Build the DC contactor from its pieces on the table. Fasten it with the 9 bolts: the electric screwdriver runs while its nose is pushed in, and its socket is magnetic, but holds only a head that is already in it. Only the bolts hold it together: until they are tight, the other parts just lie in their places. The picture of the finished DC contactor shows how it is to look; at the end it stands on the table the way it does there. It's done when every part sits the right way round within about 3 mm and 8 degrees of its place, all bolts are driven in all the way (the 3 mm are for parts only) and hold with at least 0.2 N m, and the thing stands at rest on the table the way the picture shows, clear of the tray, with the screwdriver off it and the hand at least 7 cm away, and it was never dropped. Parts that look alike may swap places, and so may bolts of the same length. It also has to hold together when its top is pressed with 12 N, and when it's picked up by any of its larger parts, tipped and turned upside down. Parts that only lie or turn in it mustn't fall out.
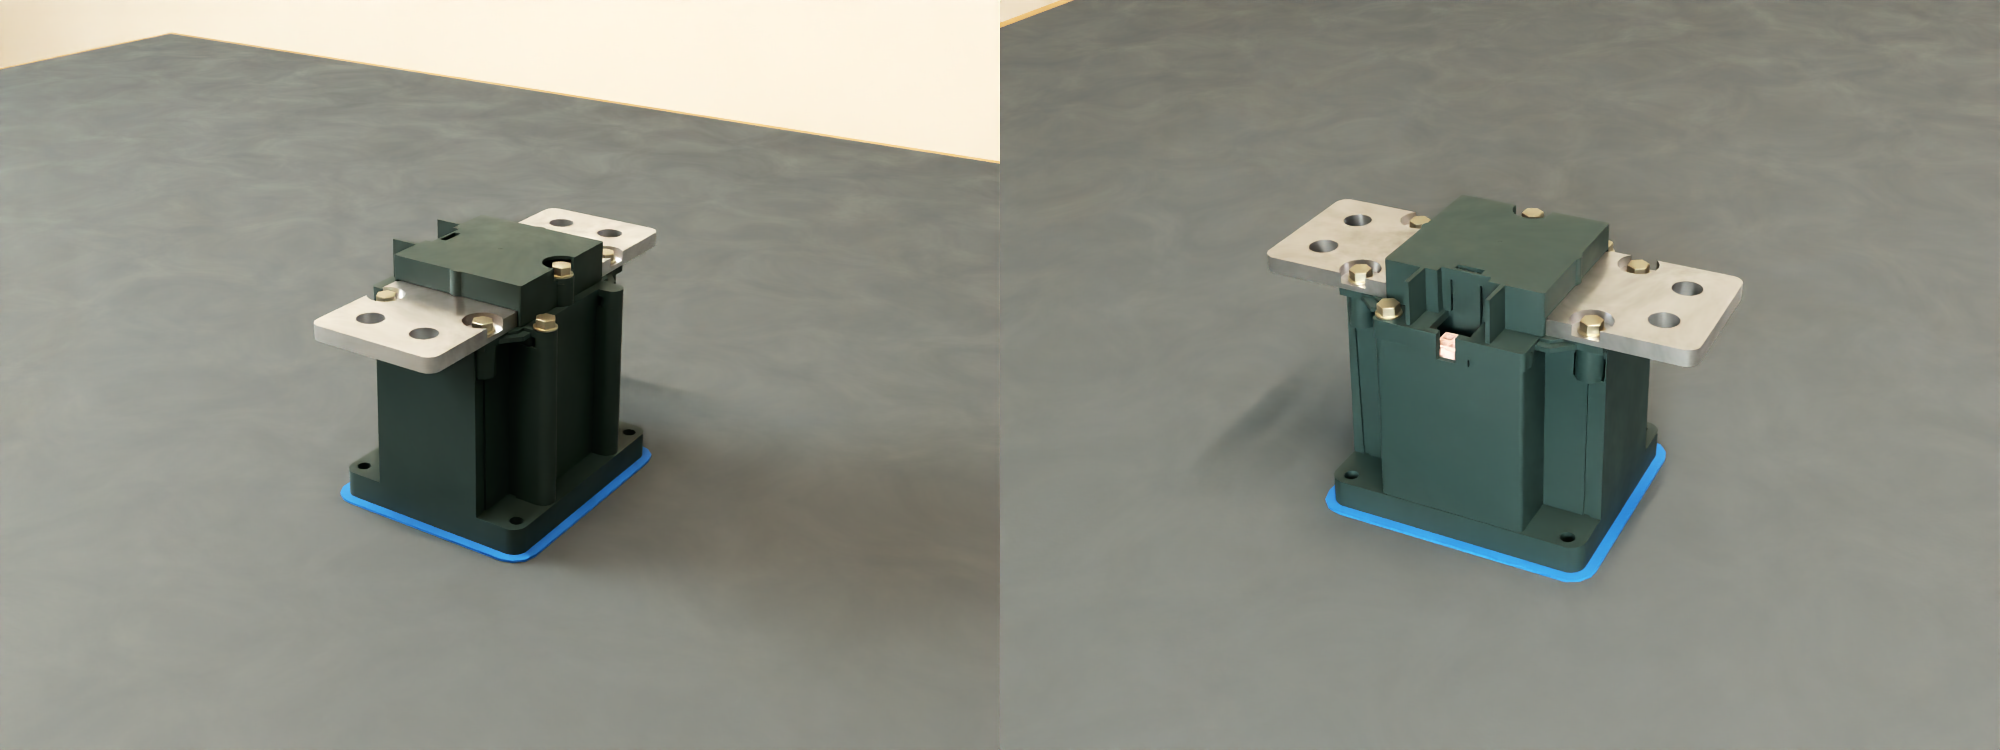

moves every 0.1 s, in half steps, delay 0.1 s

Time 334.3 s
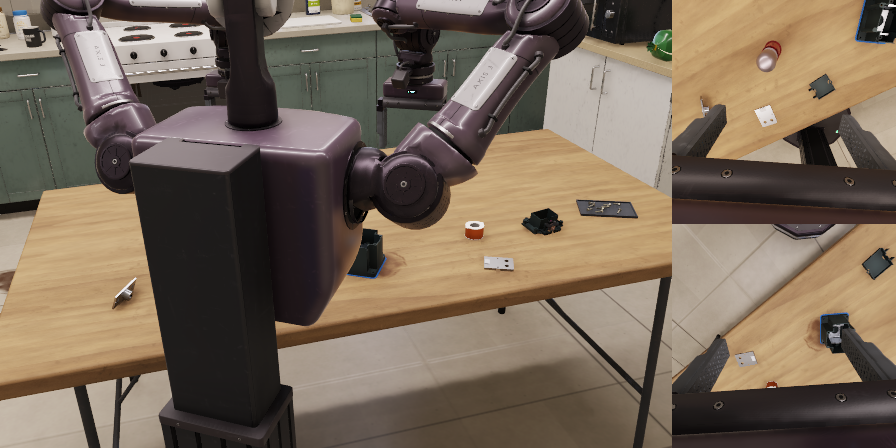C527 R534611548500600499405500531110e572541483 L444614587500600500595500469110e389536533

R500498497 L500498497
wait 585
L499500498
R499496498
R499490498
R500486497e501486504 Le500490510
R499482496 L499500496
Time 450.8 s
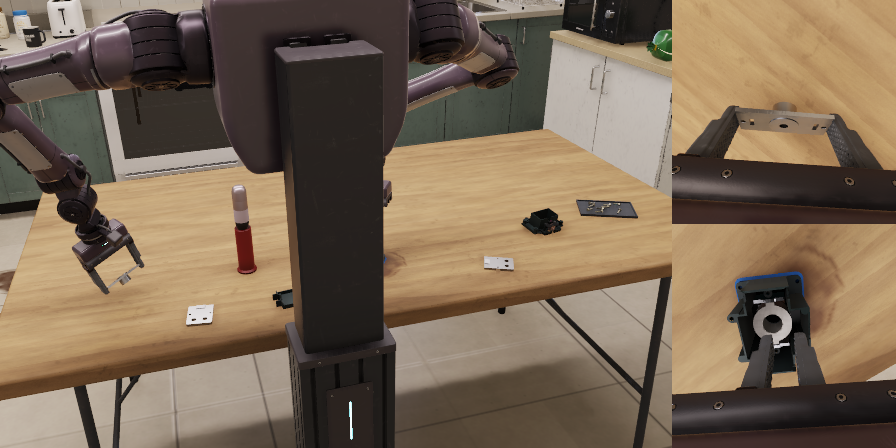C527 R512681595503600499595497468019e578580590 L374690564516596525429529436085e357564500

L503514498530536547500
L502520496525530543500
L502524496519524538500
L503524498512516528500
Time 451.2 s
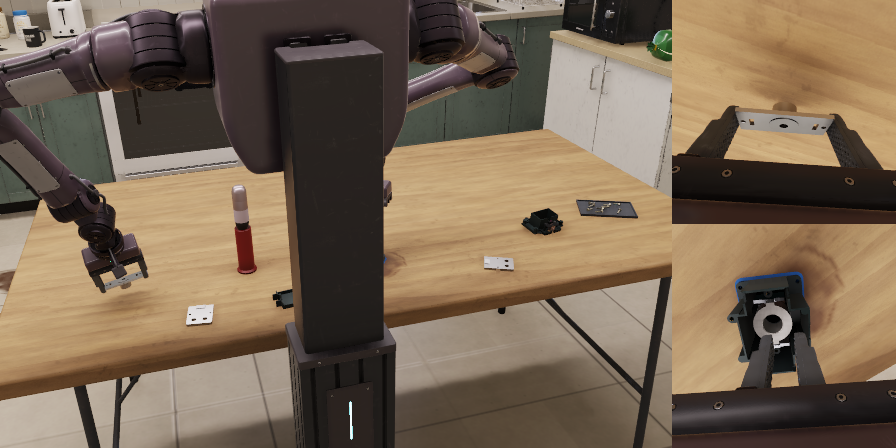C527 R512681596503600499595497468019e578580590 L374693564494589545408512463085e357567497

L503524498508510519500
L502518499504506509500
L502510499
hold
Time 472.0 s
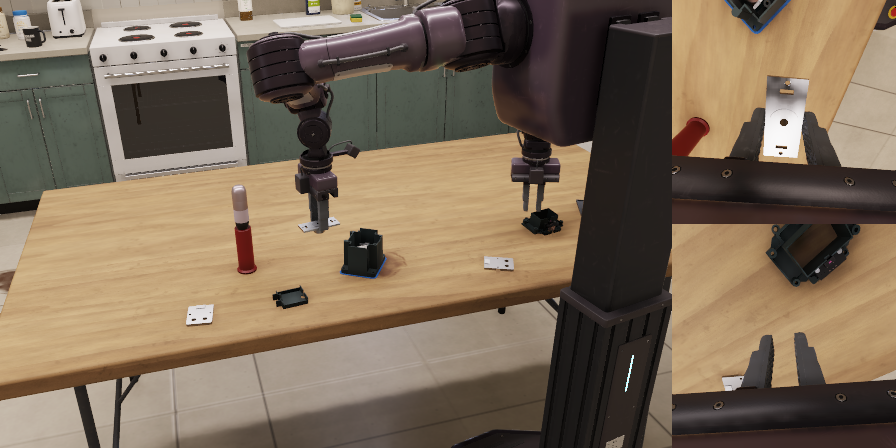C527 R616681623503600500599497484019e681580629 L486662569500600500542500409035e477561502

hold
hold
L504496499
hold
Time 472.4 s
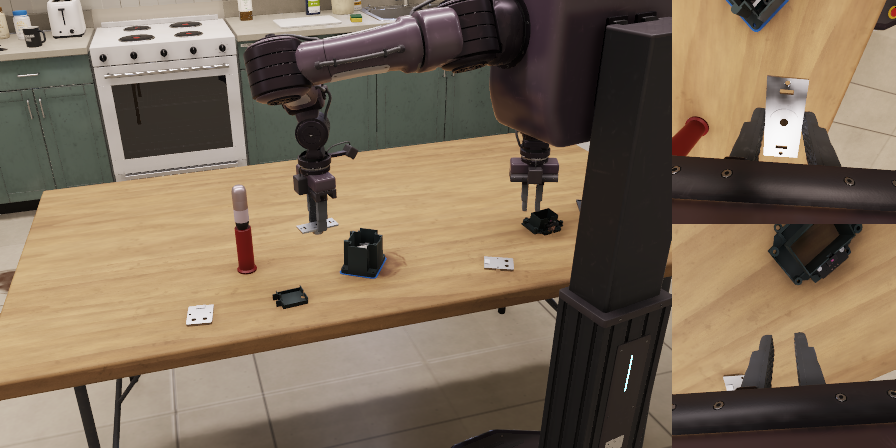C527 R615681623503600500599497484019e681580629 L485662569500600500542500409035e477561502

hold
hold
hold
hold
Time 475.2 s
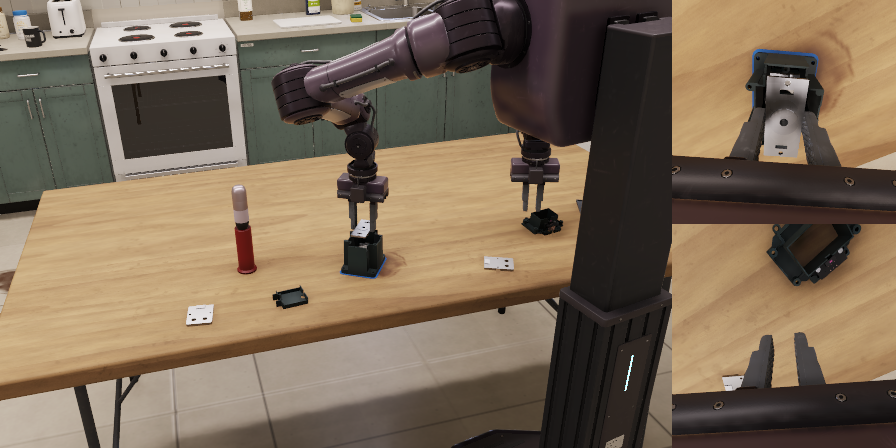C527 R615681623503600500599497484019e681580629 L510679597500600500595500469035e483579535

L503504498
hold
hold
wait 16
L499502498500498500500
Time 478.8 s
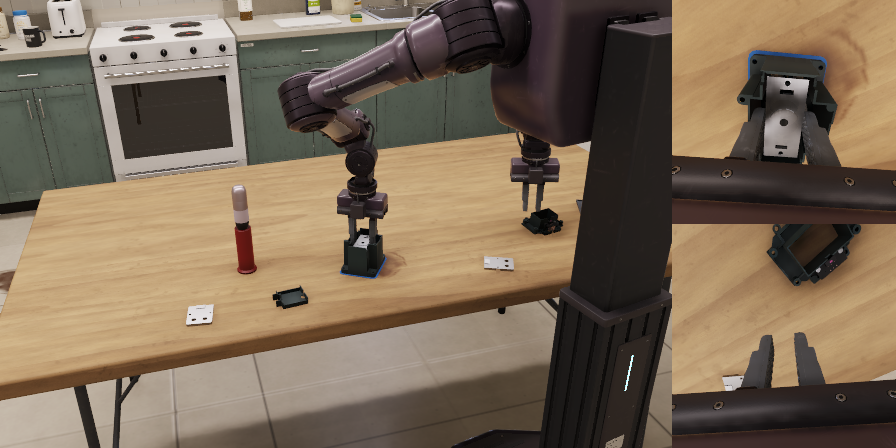C527 R615681623503600500599497484019e681580629 L509689597500600500595500470035e485583536

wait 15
L502498499
L503500500503500500500
L504502499
L503502498
L503500500
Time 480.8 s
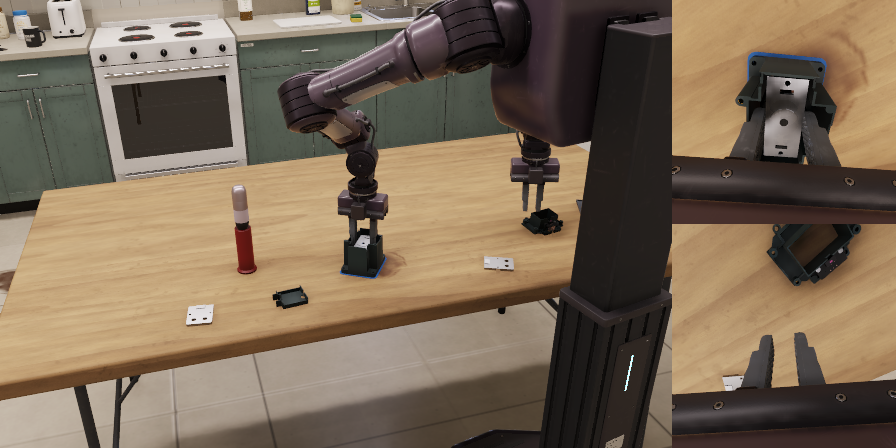C527 R615681623503600500599497484019e681580629 L510689597500600501595501470035e485584536

L500500500
L500500500
L500500497
L500502497
L502504499
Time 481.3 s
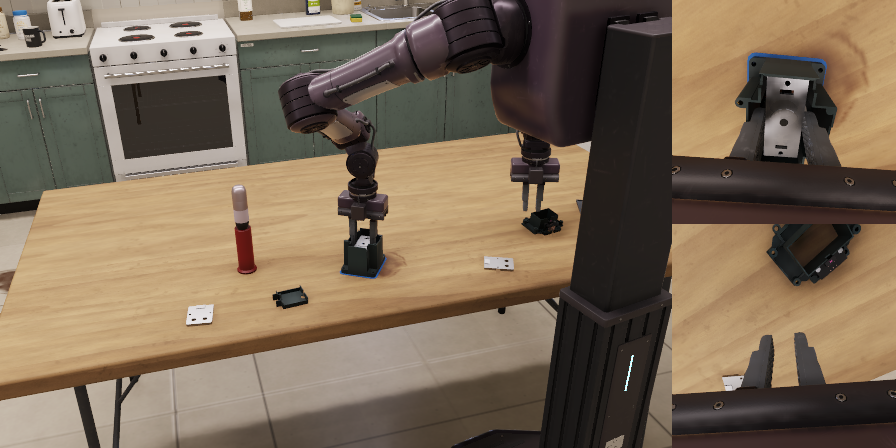C527 R615681623503600500599497484019e681580629 L510690597500600501595501470035e485584536

L500504500
L500504500
L502504499
L502502499
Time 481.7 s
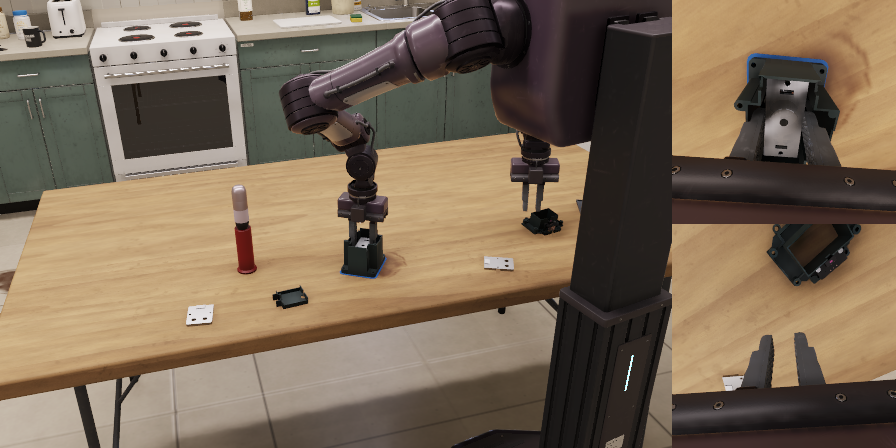C527 R615681623503600500599497484019e681580629 L510691597500600501595500470035e486584537

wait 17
L502500499500500500514
L502500499500500500504
hold
hold
hold
hold
hold
hold
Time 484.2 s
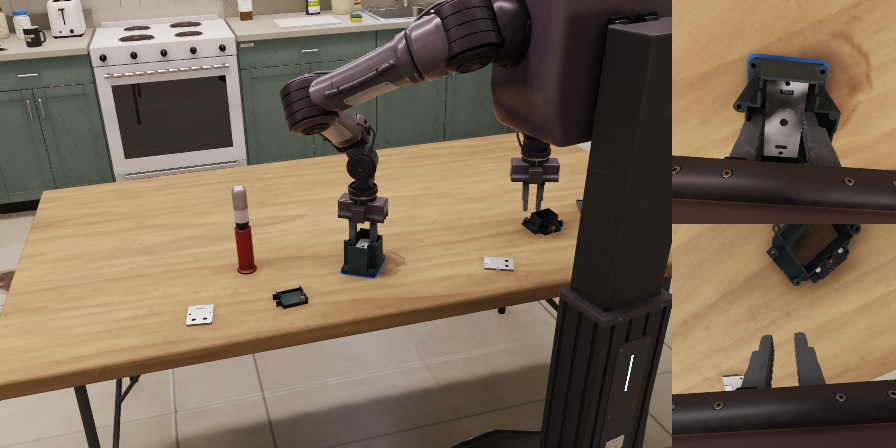C527 R615681623503600500599497484019e681580629 L510692597499600501595501470035e486585537

hold
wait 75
R503498500500500500491
R511500505500502500500 L500496497
R522502511500504500500 L500492497
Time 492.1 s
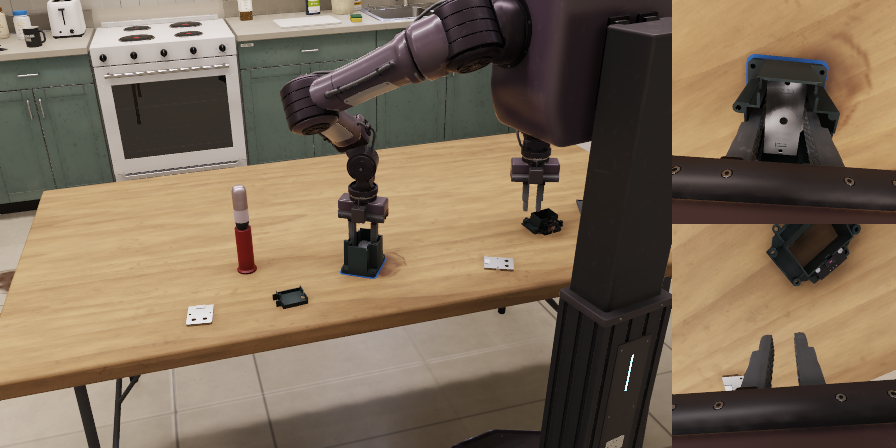C527 R616681623503600500599497484019e681580629 L510692598499600501595501470039e486585537

R537504518501508502500 L502484499
R554508525501512502500 L502476499
R573510535501514502500 L500466497
R583510542501516502500 L495456496500502500523
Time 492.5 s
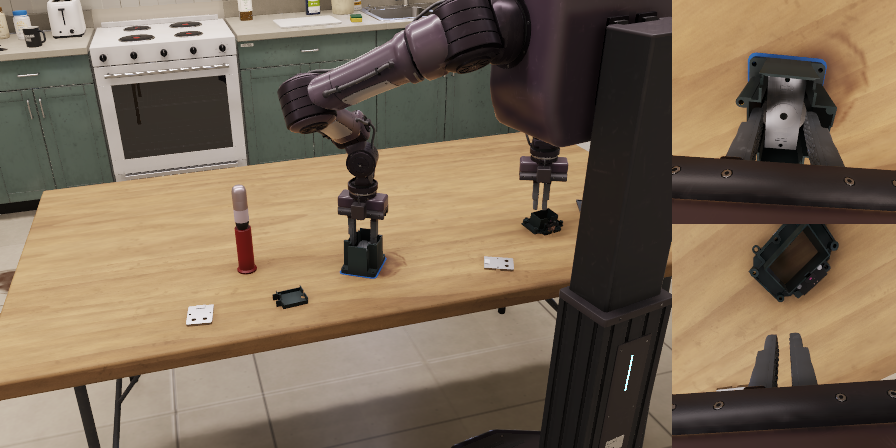C527 R623682627503600500597497478010e688578626 L510689597500600501595501470039e485584536

R589508543500516500500 L481448497500506500500
R589508540500516500500 L463442496500512500500
R587508541501518502500 L451442496499516498500e484462487
R587508544501518502500 L439442496499520498500
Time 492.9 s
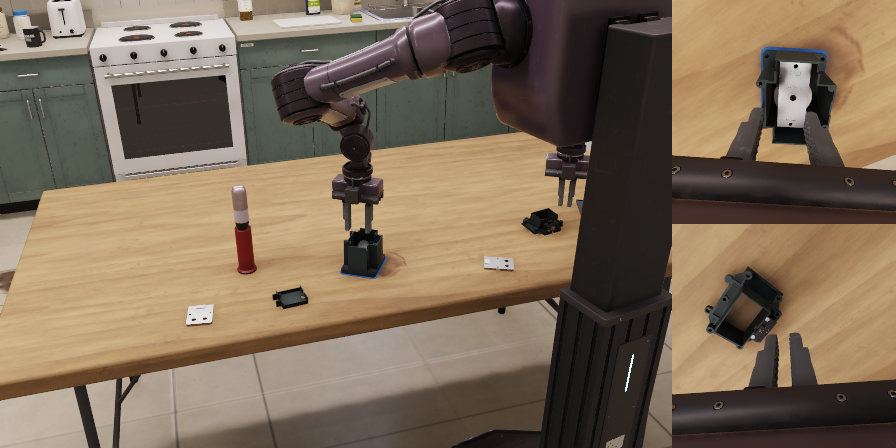C527 R643685637502600500594498466010e700572619 L506678597499600501594501465039e482578533

R587510544501518502500 L431440495500524500500
R587510544501518502500 L424442492500526500500
R588506546500518500500 L418444491498526501500
R585506545500516500500 L415448494498526501500
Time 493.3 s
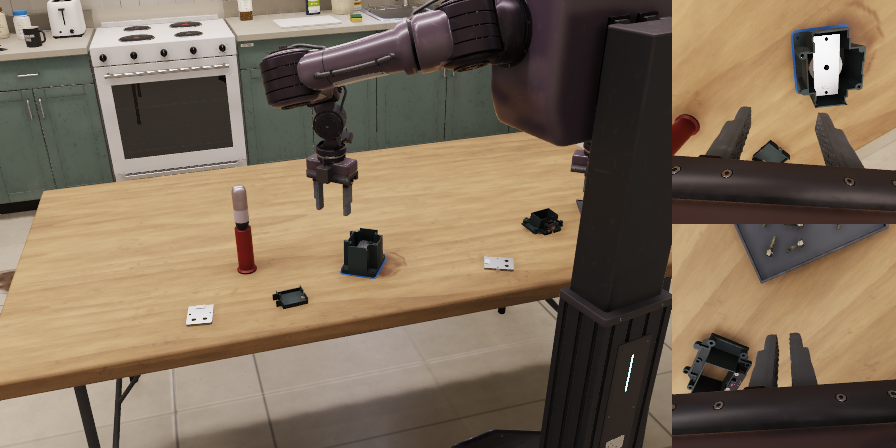C527 R662687647501600500588499453010e707567614 L490665596500600501586500449062e478570528

R580510544501516502500 L413450497500528500500
R567516541501514502500 L413452497500528500500
R553522534500510500500 L413454495500528500500e495470511
R538528522500508500500e481514515 L412456493500528500500e497464517
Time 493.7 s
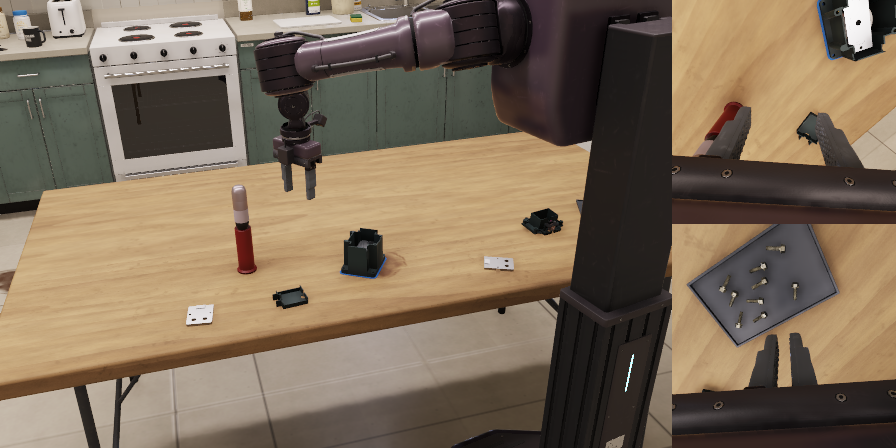C527 R680690657500600500582500443010e709567612 L471653596500600500573500432062e477564525

R521530510 L409458495498530501500e499462527
R509524503502502499500e485516510 L412466496498530501500e502460538
R505518497 L421476494500526500500e506468540
R500510497 L434492493500522500500
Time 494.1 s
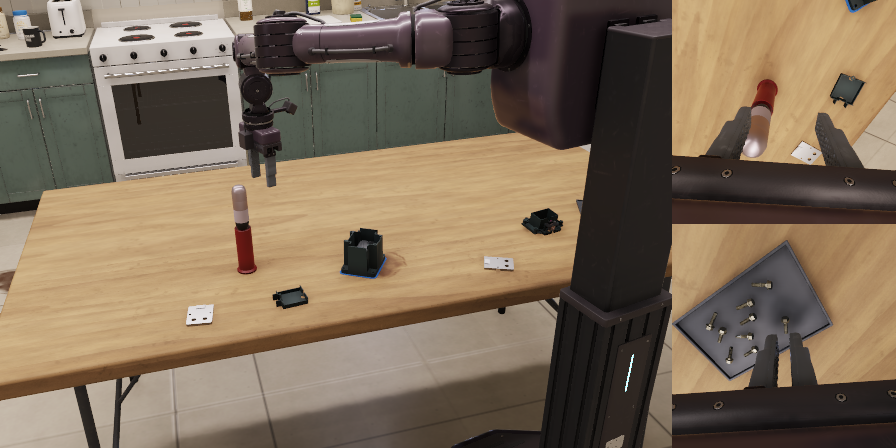C527 R686696660500600499580500439010e706570614 L451645596500600499556499417062e476556530

L448514492500518503500
R500500497 L466534497501512502500
L486550498500506500500e510518535
L499554498
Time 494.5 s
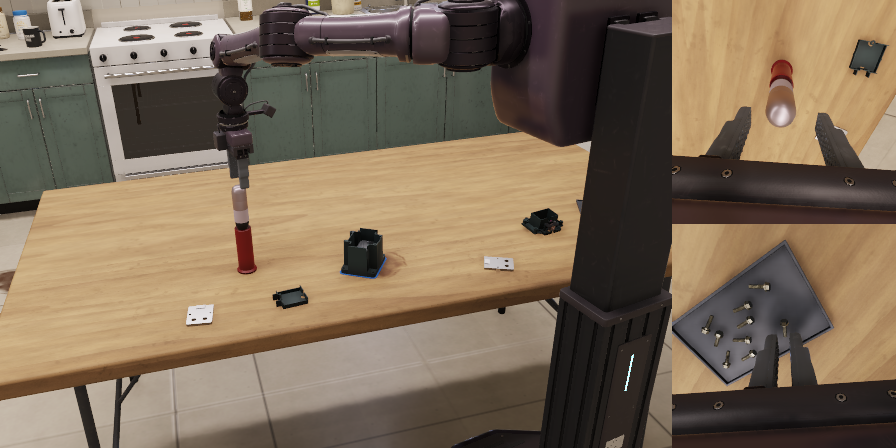C527 R686698660500600500580500439010e705571615 L439647595500600500544500410062e478555537

L501544502
L503536500501500502500
L502524499
R500498497 L500514497
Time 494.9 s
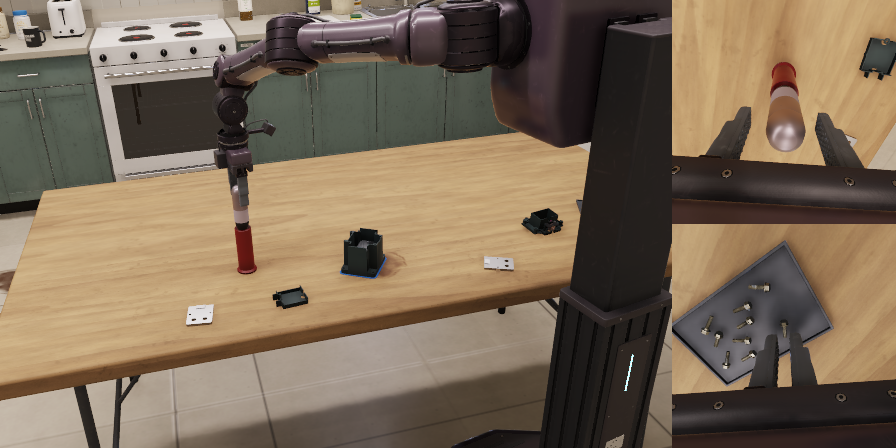C527 R686698660500600500580500439010e706571615 L439658596500600499543499410062e480559541

L500504497
hold
hold
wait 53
R500504497 L502502496
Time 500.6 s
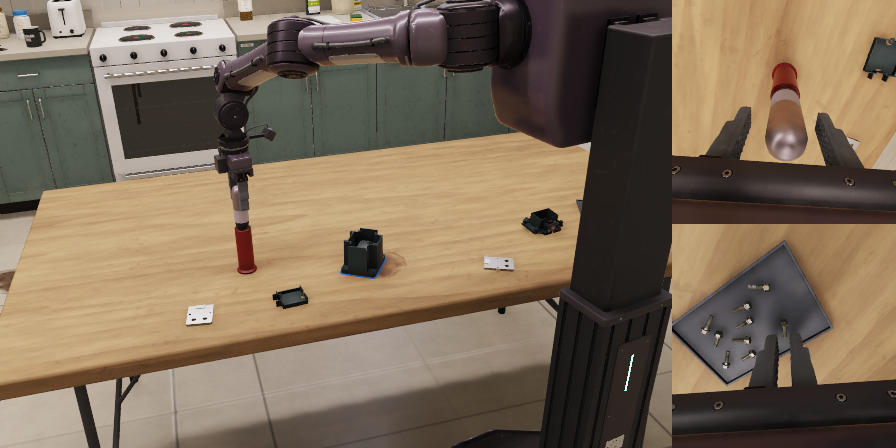C527 R686698660500600500580500439010e706571615 L438660596500600499543500410062e480560541

R500510497 L501508494
R500514497 L503518493
R502516499 L504526495
R502516499 L502526496
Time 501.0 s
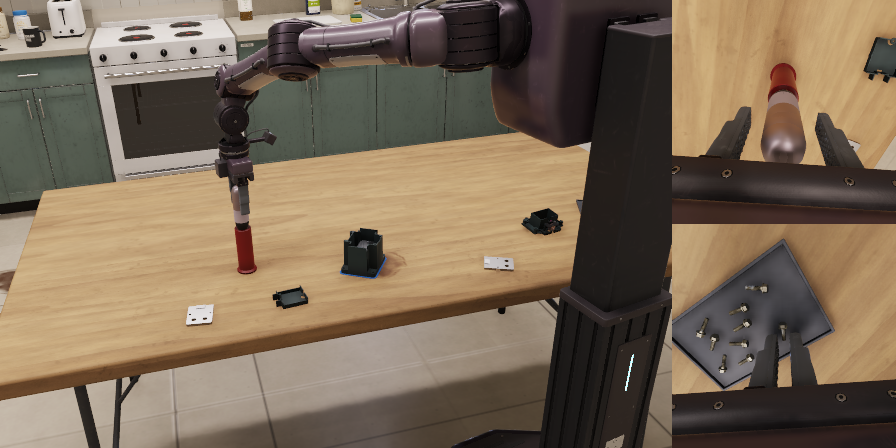C527 R686700660500600500580500439010e705572615 L439663595500600499543500410062e480561541

R500514497500498500489 L502520496500500500460
R500508497 L500510497500500500460
L500502497500500500460
L502498496
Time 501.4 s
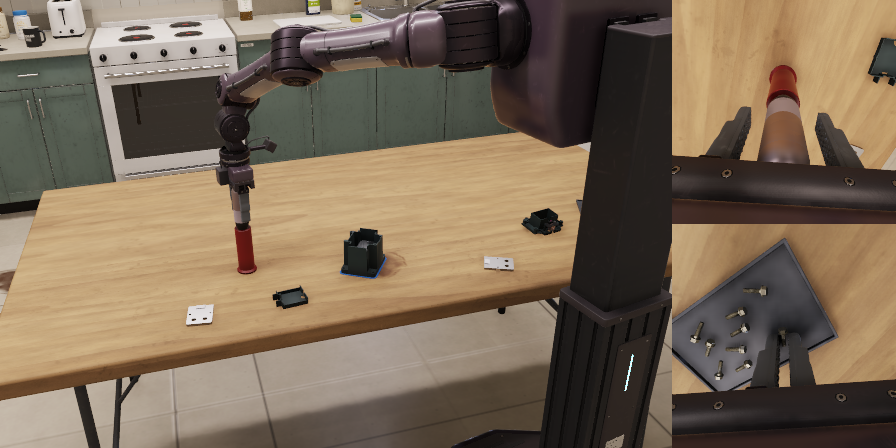C527 R686703660500600500580500440003e703574616 L438667595500600499543499410061e481564543

R500502497 L502498496500500500460
L502498496500500500460
L504498495500500500500
hold
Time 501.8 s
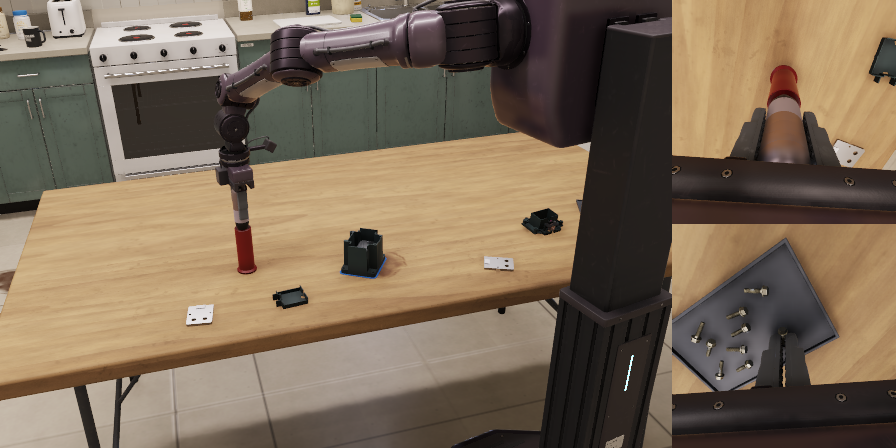C527 R686703660500600500580500440003e703574616 L438667595500600500543500410035e481564543

hold
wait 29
R502500496 L504494495
R502496496 L505488497
R503488498 L503472498
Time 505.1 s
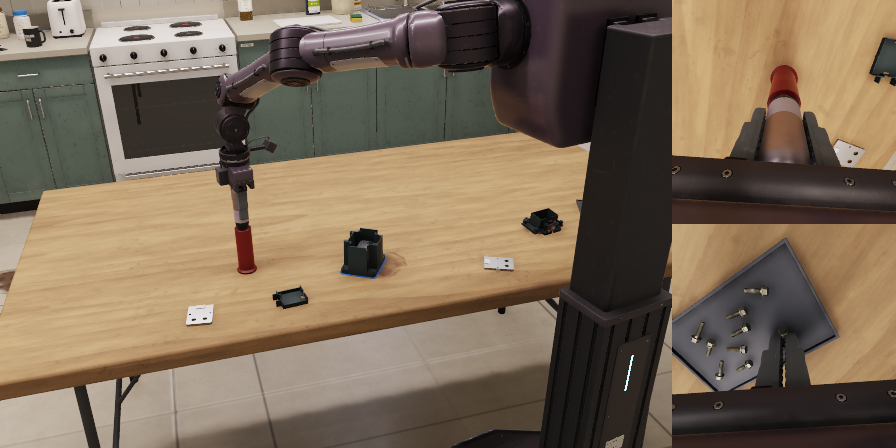C527 R686703660500600500580500440003e703574616 L438667595500600500543500410035e481564542

R503478500 L503454498
R499470498501500502500 L502438499
R491466497501496504500 L500428500
R478466493500490507500 L500422500
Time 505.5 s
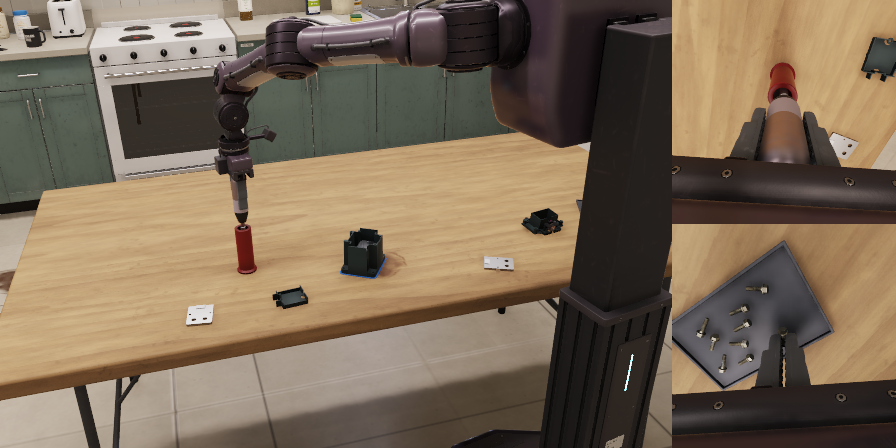C527 R686699659500600500580500440003e705572614 L439658595500600499543500410035e479560540

R468470488501482509500 L502420499
R455478485503476515500 L506420498e497460492
R441484485503468522500e503490498 L512422499e499454496
R433486484504462524500 L521430502500496500500e502454496
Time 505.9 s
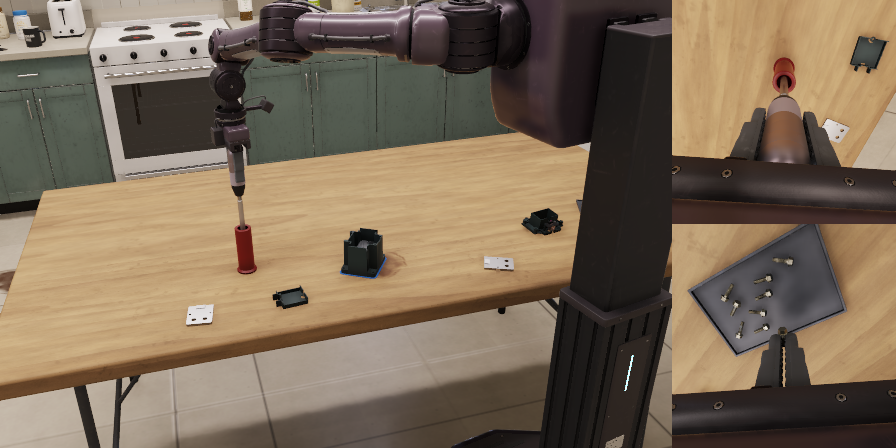C527 R678693658492600501587507451003e709568612 L439641595500600500543500410035e478551536

R430488483507462524500 L535446508500494500500
R430490483508462526500 L554462514500492500500e502472496
R431488485511462526500 L573472520500490500500
R429492482513462525500 L586486523500488500500e502482503
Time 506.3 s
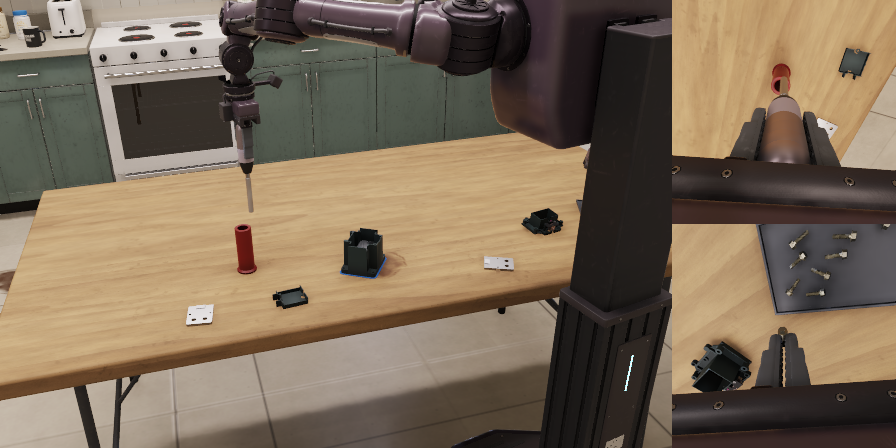C527 R663690655474596501594526479003e710567611 L446629597500600500547500412035e478543533

R427492483514462527500 L592496524500486500500e504484509
R427488483516464526500 L594500527500486500500
R429488482517466525500 L594502530500486497500
R430488480520466525500 L593500532500486497500e510490535
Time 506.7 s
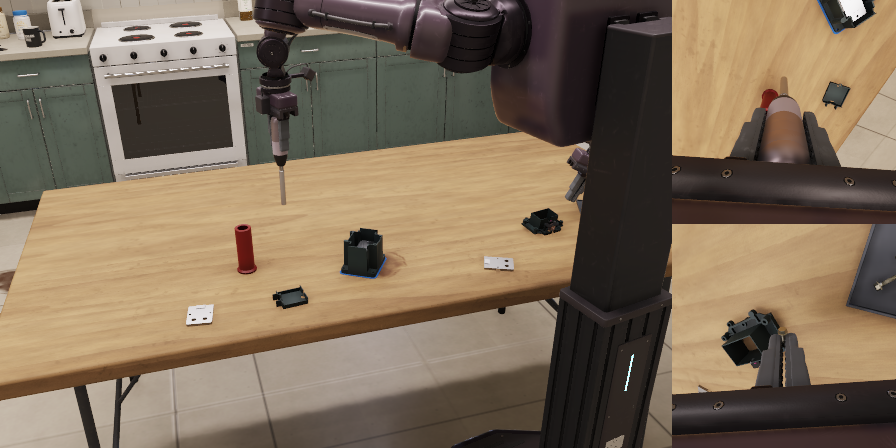C527 R646688651455589501589545510003e709568612 L466628603499600500555500417035e478540533

R430486480521466527500 L595496531500486500500e514478541
R431486482523468526500 L595494528500486500500
R430486480526468526500 L595496528500486500500
R427484480526470526500 L597496530500486500500e522488553
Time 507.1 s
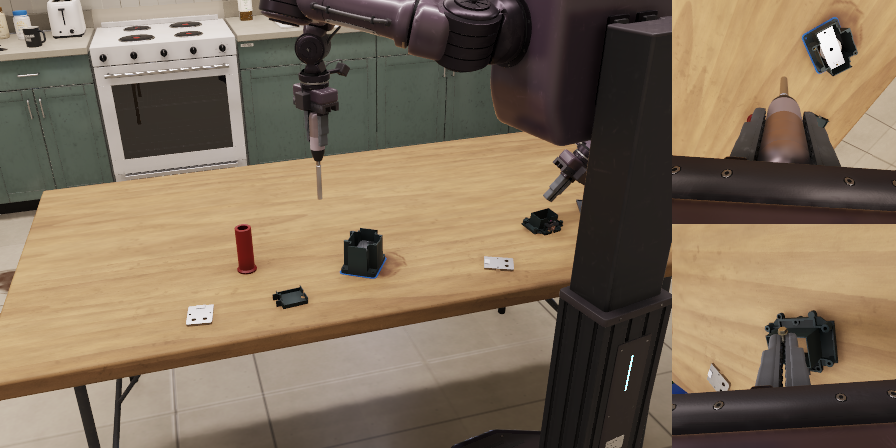C527 R631685648439579500573556540003e707570613 L487628610500600499564500423035e480538540

R427484480527472525500 L598496529500486500500e528478558
R429484482528474527500 L598496529500486500500
R431488485531474527500 L597500530502486499500
R431490482533476526500 L595500528502486499500e537500560
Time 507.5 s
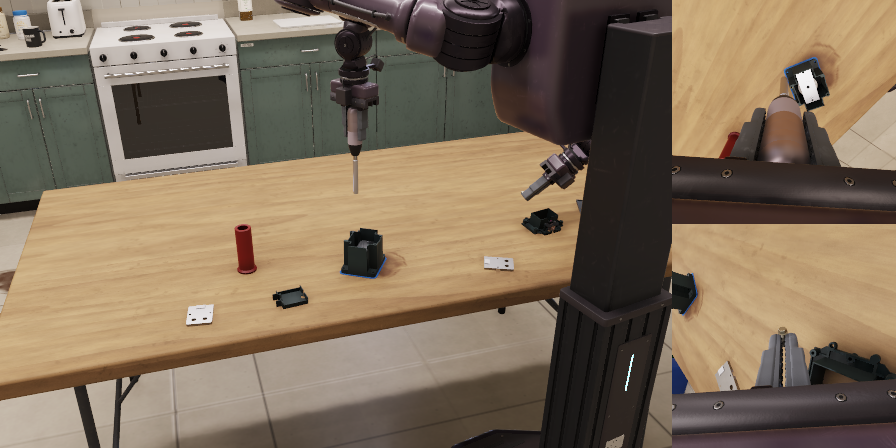C527 R614682644424565500549557566003e704575614 L509628617500600499572500431035e486535551

R431486478533478526500 L594496527500488500500e548482562
R431486475533480526500e469532512 L594496527500488500500
R431486478534480525500 L592500526500486500500
R427484483534482525500 L590500527502486499500e552506557
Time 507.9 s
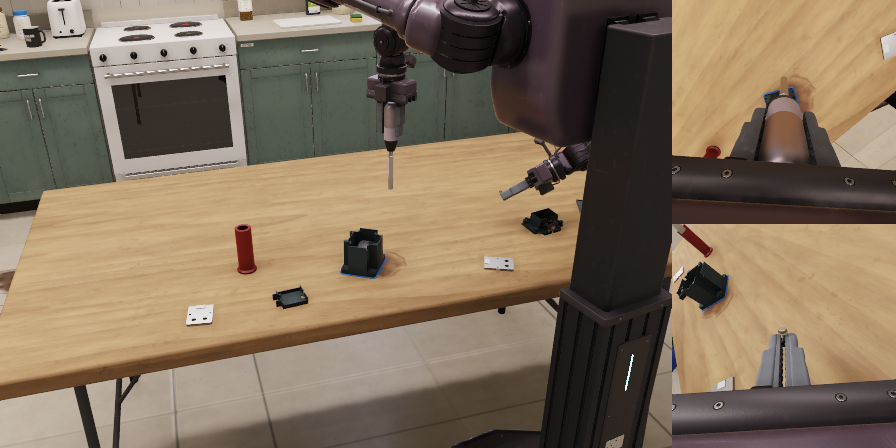C527 R599680640413549500525545586003e698582616 L530629624500600499579500439035e495534564

R426484481536484526500 L590498527502486499500
R425484484537488525500 L589496526500486500500e564496553
R430486483533490523500 L589500523500488500500e570490548
R435486484531490520500 L580500520502488499500
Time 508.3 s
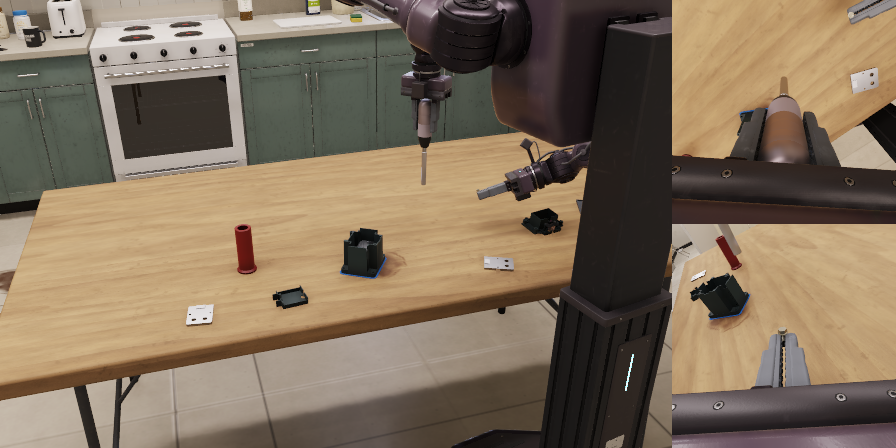C527 R582677637405531500507522597003e689591618 L551629630500600499585500448035e508534576

R444490483526492516500 L565500516502490499500
R449492487518496512500 L542498512500494500500
R460496491509498506500 L521500505
R472498495504500502500 L508498501502498499500
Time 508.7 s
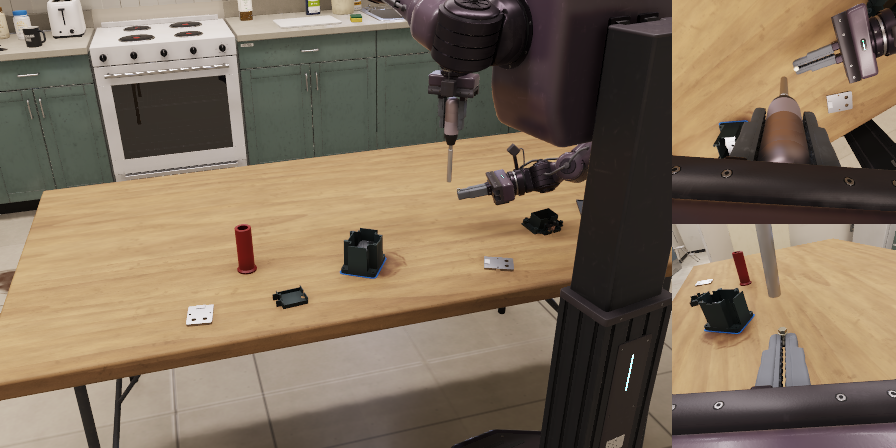C527 R569675635402519499500503600003e680598617 L566630634500600499589500454035e519535583

R483498497 L503498498
R492498496
hold
R499498498
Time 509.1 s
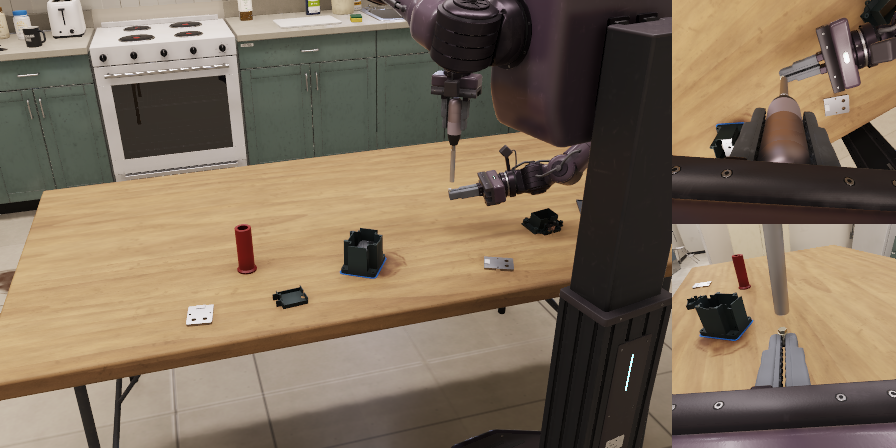C527 R565675634402518500500501600003e678600617 L567630635500600499589500455035e520536583

hold
hold
hold
hold
hold
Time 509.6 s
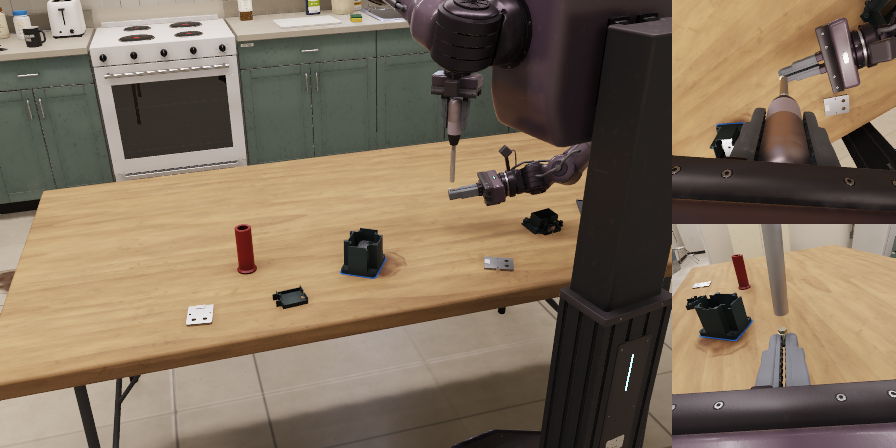C527 R565675634402518500500501600003e678600618 L567630635500600499589500455035e520536583

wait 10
L497502495
L494508495
L494512495
L494512495
L497510495
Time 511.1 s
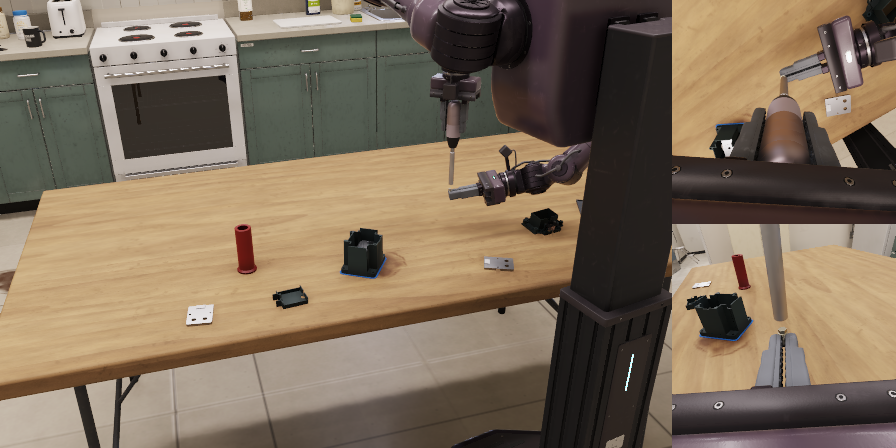C527 R565675634402518500500501600003e678600618 L566632635500600499589500455035e519537583

R500496497 L498508494
L499504496
L500500497
L499498498
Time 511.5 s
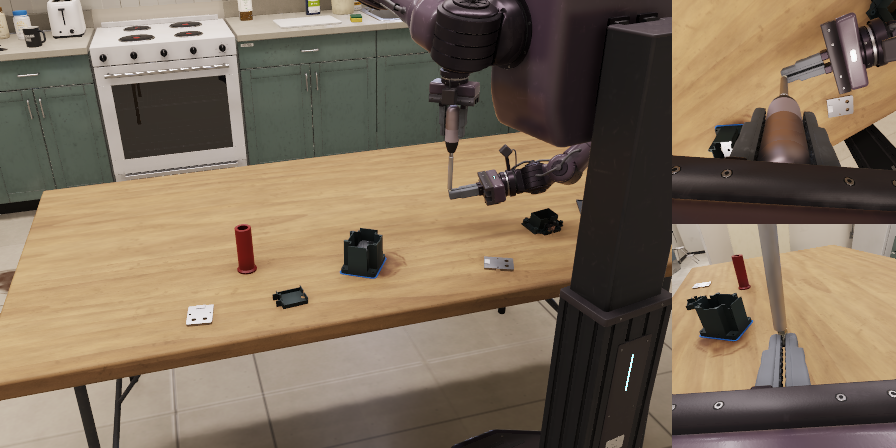C527 R565675635402518500500501600003e678600618 L566635634500600499589500455035e519538583

hold
L499498496
hold
L501498494
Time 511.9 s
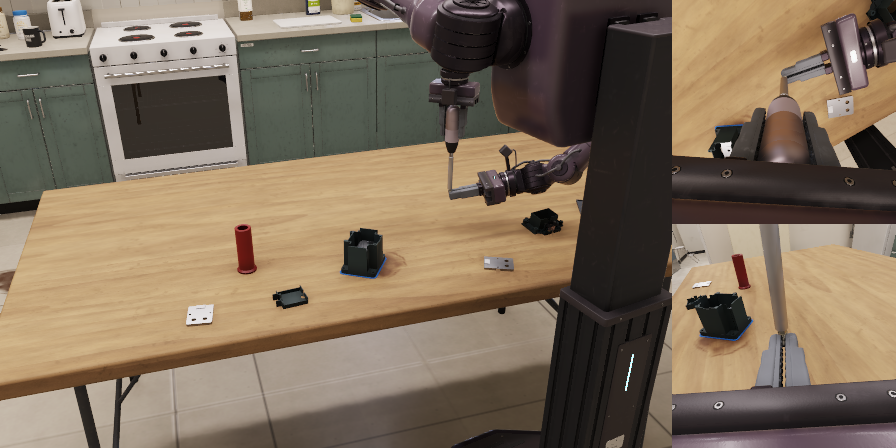C527 R565675634402518500500501600003e678600618 L566635634500600500589500455035e519538583

Le508496504
hold
L500500497
hold
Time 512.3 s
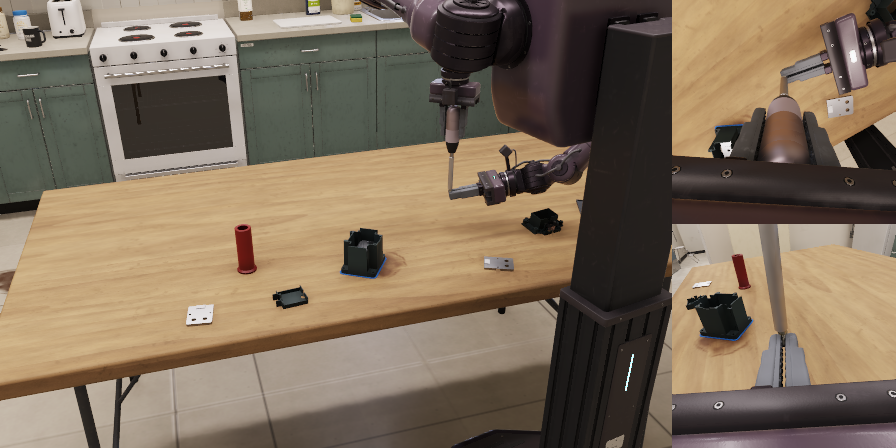C527 R565675634402518500500501600003e678600618 L566635634500600500589500455035e519538584

L499500496500502500500
R498496497 L499500496500514500500
L499500496500528500500
L499500496500536500500
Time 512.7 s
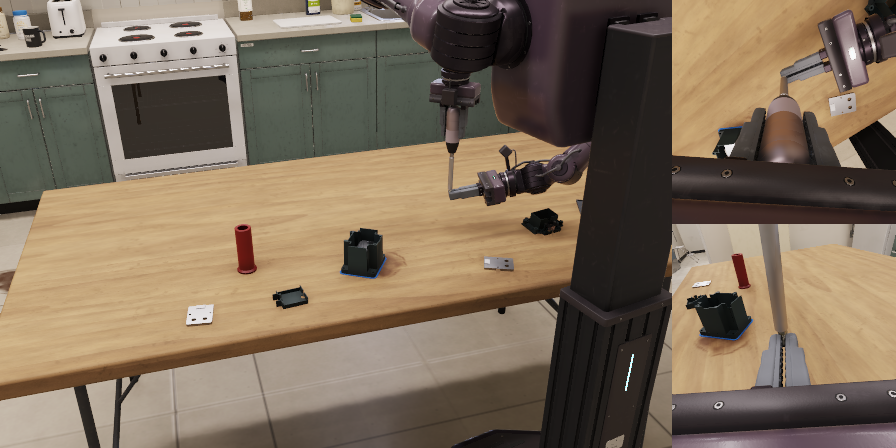C527 R565675634402518500500501600003e678600618 L566635634500600499585500448035e519538584

L497500495500538500500e508488501
L498500497500538500500
L499500496500536500500
L499502496500536500500
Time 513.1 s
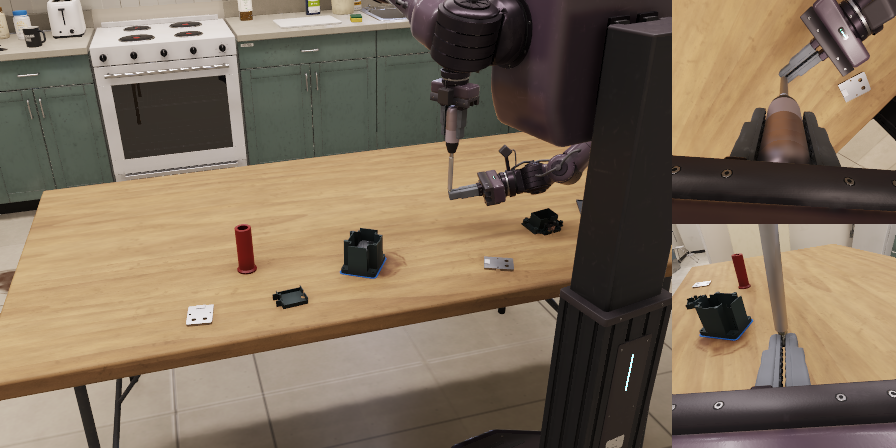C527 R565675634402518500500501600003e678599618 L566635634500600500567500426035e520535584

L498500497500538500500
L499500498500538500500
L500500497500538500500e515490504
L499502496500538500500
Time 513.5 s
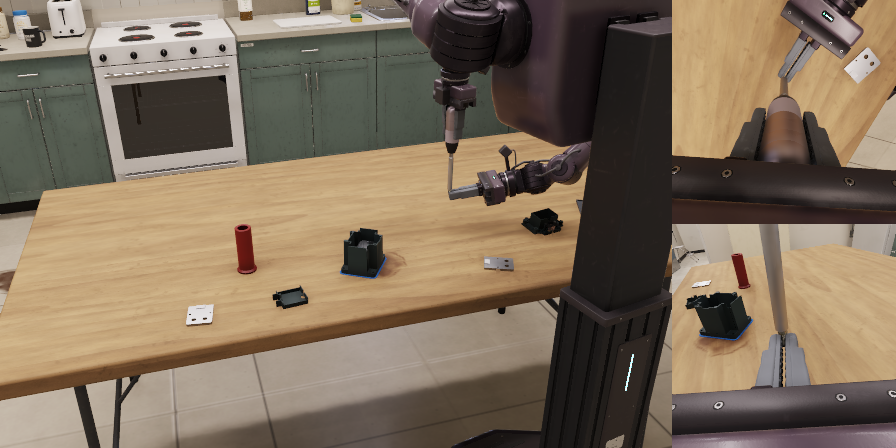C527 R565675634402518500500501600003e678599618 L566635634500600500543500410035e521533583

L499500496500536500500
L498498497500536500500
L498498497498538501500
L498500497498538501500
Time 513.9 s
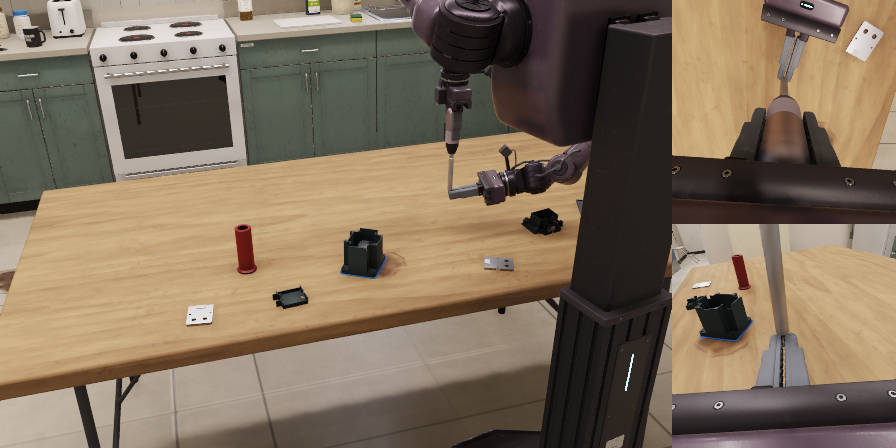C527 R565674634402518500500501600002e678599618 L566636634500600500515500401035e523531583

L500498497500536500500
L499498496500536500500e516486501
L498498497500536500500
L498498497500524500500
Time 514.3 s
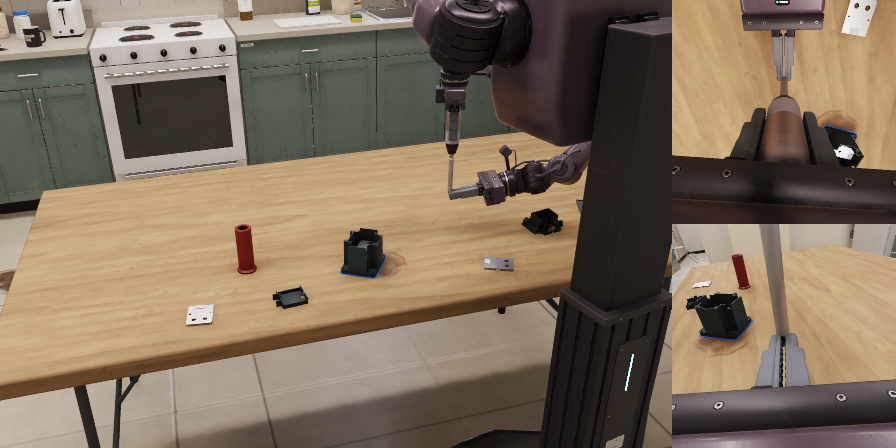C527 R565675634402518500500501600002e678599618 L566636634500600500486500401035e525528583

hold
L498498497501502502500
hold
hold
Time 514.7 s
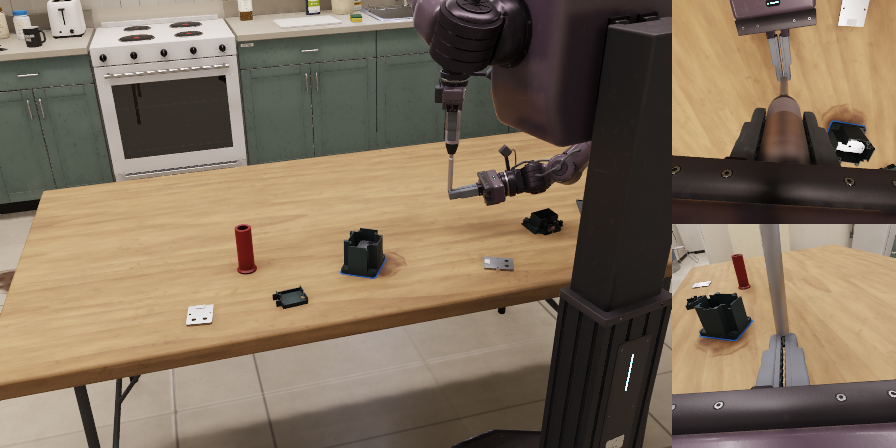C527 R565675635402518500500501600002e678599618 L566636634500600500479500402035e525527583

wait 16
R500500497500500500514
R500500497500500500512
hold
R500498497
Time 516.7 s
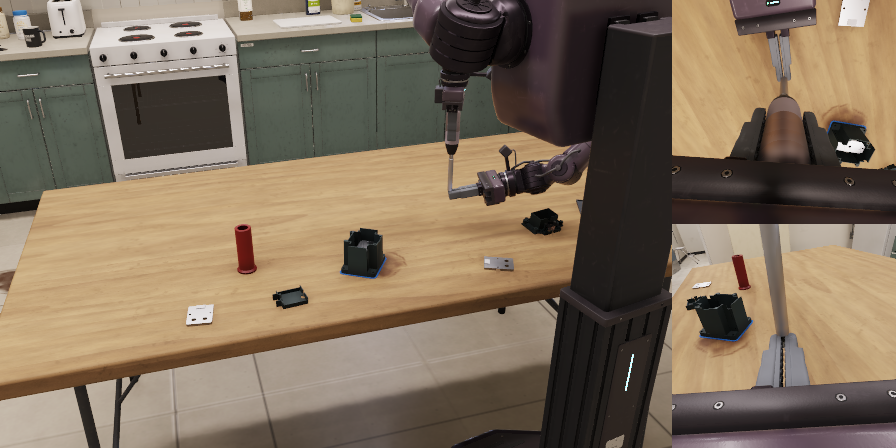C527 R565675634402518500500501600002e678600617 L566636634500600500479500402035e525527583

hold
hold
hold
hold
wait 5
